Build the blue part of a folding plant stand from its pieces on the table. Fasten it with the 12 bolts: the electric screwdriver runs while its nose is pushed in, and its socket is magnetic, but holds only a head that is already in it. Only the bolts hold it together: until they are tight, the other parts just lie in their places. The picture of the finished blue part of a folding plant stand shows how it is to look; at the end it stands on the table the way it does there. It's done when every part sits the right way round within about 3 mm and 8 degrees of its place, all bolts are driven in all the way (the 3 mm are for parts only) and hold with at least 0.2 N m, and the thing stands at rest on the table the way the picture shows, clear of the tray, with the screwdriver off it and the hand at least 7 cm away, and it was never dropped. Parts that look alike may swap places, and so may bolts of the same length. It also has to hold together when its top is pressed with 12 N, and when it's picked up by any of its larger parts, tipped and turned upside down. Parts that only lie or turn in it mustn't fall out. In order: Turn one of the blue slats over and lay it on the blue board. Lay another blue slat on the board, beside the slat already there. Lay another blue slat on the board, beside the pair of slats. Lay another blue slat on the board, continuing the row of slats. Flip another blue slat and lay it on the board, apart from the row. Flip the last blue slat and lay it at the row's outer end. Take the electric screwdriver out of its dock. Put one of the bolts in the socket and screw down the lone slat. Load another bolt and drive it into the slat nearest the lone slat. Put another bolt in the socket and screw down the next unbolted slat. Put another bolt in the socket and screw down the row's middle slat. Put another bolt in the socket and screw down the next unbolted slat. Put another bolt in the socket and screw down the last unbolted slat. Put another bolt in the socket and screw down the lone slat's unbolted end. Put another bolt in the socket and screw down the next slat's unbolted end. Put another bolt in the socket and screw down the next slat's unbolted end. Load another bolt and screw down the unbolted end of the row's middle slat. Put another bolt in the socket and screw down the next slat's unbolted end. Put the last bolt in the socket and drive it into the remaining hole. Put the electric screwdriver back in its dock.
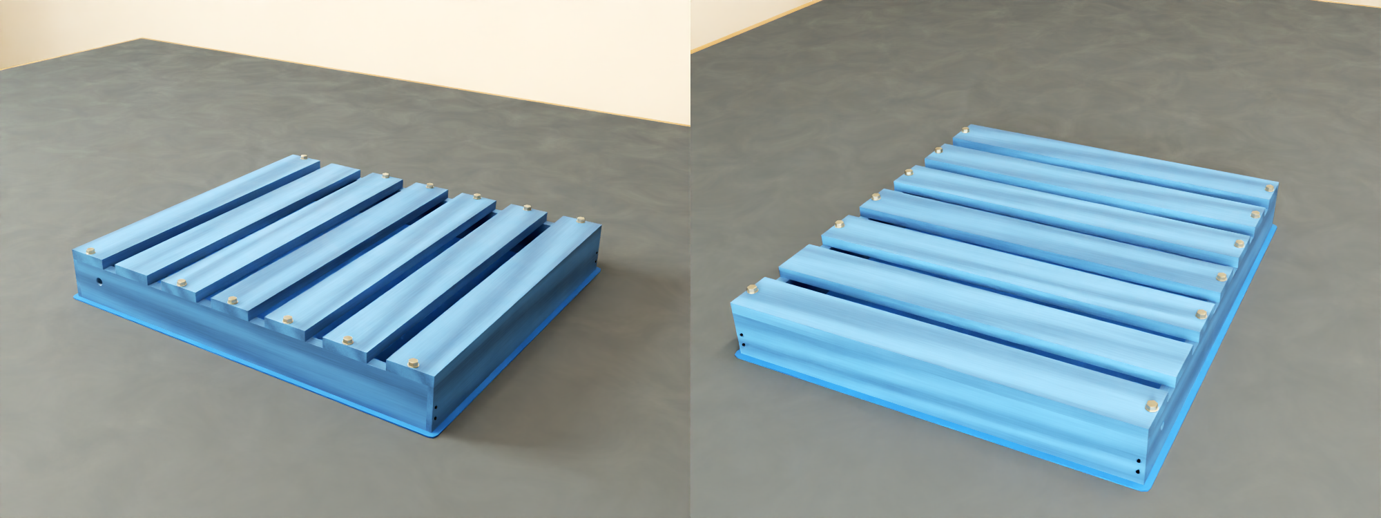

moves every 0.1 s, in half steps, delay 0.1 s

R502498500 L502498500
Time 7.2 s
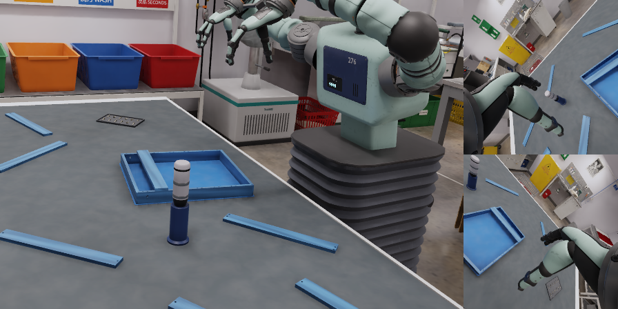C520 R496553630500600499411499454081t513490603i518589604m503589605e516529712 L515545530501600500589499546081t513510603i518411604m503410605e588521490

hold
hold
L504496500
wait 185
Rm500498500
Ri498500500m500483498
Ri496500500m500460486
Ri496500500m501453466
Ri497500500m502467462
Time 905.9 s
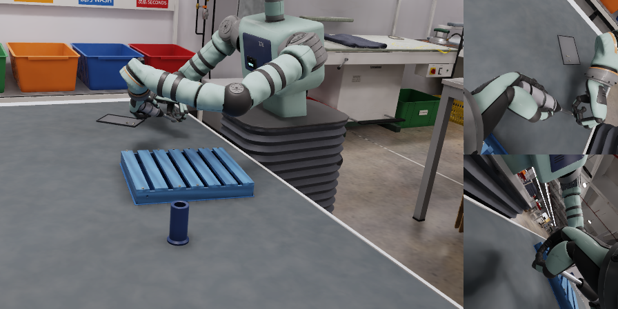C520 R468625662533585460578451461000t515534590i516544591m506537557e460611753 L447609640557545569571431486026t512482604i521444605m506443605e512582590

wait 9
Lt503475492
hold
R506498502500500498500 L500494498
R508500504 L500492496
R508500500502504496500t500498501i500502500m500500501 L504484488498502504500
R510496492504508492500t498490502i498513501m499500502 L508472478494504508500
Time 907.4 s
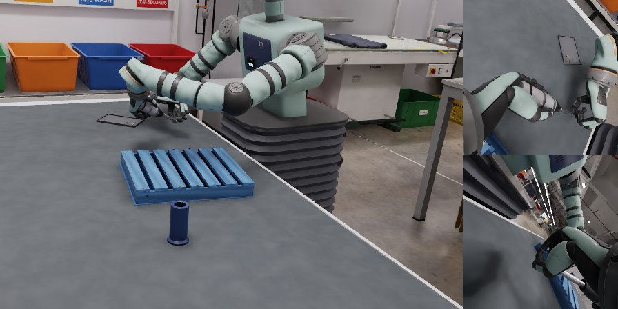C520 R469626663535585460577450460000t515534590i516544591m506537557e460612754 L447608639557546568571431486026t512482604i521444605m506443605e512582589

R510492476508512486500t498479502i498519501m499501503 L516456466490508514500
R508488462512516480500t498481501i498521500m500501503 L526444456488512520500
R508484454512520478500t499486500m500499504 L534438448486512522500
R506484450514522478500t499493499m500499503 L540434444486514524500
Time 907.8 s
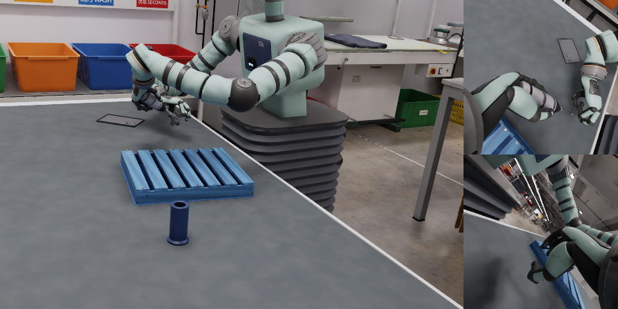C520 R471624655542583463564444447025t513514592i514566592m505537561e461613749 L452598629554560559580441487026t512482604i521444605m506443605e518576581

R506482448514522476500i499502500 L542442444484516526500
R506482448512522476500e506508460 L542456444484514526500
R506482448512522476500t501500500 L540470446484514524500
R506482446514522476500 L542480446484516524500
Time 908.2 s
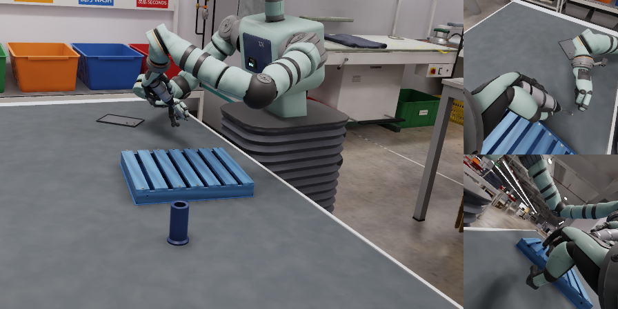C520 R472621643551578464543441432029t512511591i513568592m505537562e461614741 L461589616546577545589456484026t512482604i521444605m506443605e529571572

R504482448514522476500 L542488444482516526500e552512478
R504482448514524476500 L544492444482516526500
R506484450514524476500 L544494446484516526500
R506482450512522476500 L542494446484514526500
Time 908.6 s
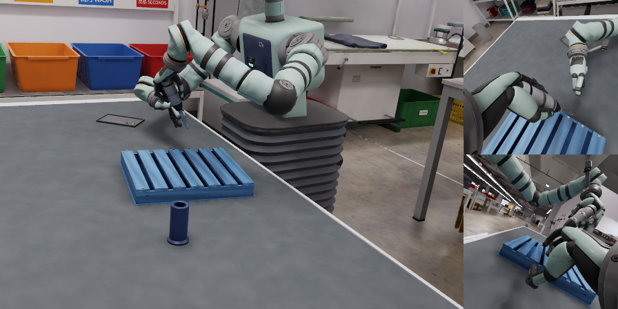C520 R474617631559572464519444420028t513511591i513568592m505537562e461613733 L470589603533590529594473478026t512482604i521444605m506443605e543574567

R504482448512522476500 L542494446482514524500
R504482448514522476500 L542496448482516524500e556526496
R506482450514522476500 L542496448484516526500
R504482450514524476500 L542496448484514524500
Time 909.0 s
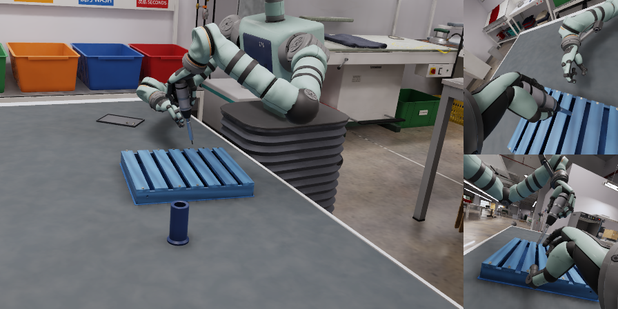C520 R475614619566564461496452413028t513511591i513568592m505537562e461611725 L479589590516598514595489470026t512482604i521444605m506443605e557579566

R506484450512524476500 L540494452484512522500
R506482450512524476500 L536494458486512520500e540530510
R506482450514522476500e488474466 L526496470490510514500
R504482450514522476500 L516496482494506508500
